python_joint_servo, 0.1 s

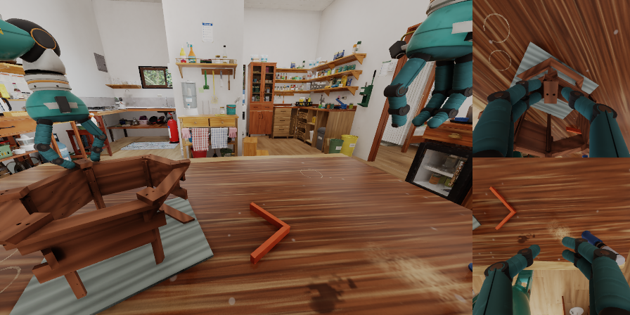R joints 72 77 -45 100 95 -104 132, 447 -338 292, 0 0 -100, -2 -100 0, 34, tips 0 -26 145, 12 25 147, -12 25 147. L joints 78 52 -55 54 -93 97 -20, 581 322 191, -7 -11 -99, 80 -60 1, 31, tips 0 25 146, 12 -24 147, -12 -23 146. Torso joints 484. Base. Head -5 20. Camera 201 -9 321, 93 -9 -34, -9 -100 0
right.servo_j([1.265, 1.343, -0.785, 1.751, 1.663, -1.808, 2.300])
right.gripper.move(0.034)
right.move_thumb(0.000, -0.026, 0.145)
right.move_index(0.012, 0.025, 0.147)
right.move_middle(-0.012, 0.025, 0.147)
left.servo_j([1.369, 0.900, -0.960, 0.934, -1.626, 1.684, -0.345])
left.gripper.move(0.031)
left.move_thumb(0.000, 0.025, 0.146)
left.move_index(0.012, -0.024, 0.147)
left.move_middle(-0.012, -0.023, 0.146)
torso.move(0.484)
base.move(0.000, 0.000, 0.000)
head.move(-0.095, 0.351)

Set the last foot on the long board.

right.move_middle(-0.012, 0.024, 0.147)
left.servo_j([1.377, 0.909, -0.951, 0.937, -1.622, 1.678, -0.349])
left.move_middle(-0.012, -0.023, 0.147)
